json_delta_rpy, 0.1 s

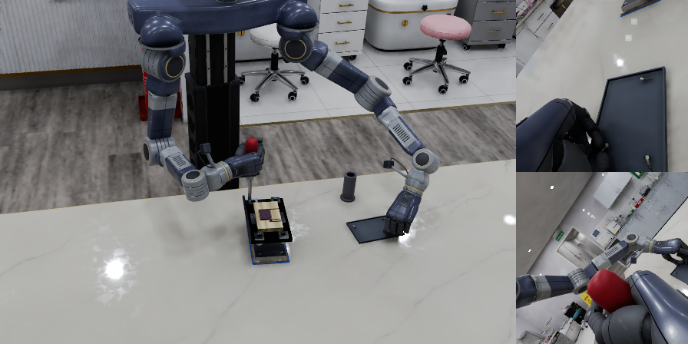R 279 5 248, -78 63 8, 63 77 8, 0, tips 35 63 103, 20 36 71, 5 36 68, -9 32 63, -22 31 60. L 527 347 -1, 2 -3 -100, -51 86 -4, 0, tips 18 -36 106, 19 -58 108, 6 -43 74, -10 -40 66, -21 -39 60. Base. Camera 1620 -558 1149, -76 32 -57, 38 93 2

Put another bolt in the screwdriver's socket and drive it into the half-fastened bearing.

{"left": {"position": {"x": -1.4, "y": 0.3, "z": -1.0}, "thumb": {"thumb_x": -0.1, "thumb_y": -3.0, "thumb_z": 0.1}, "index": {"index_x": -0.2, "index_y": 4.3, "index_z": 0.3}}}
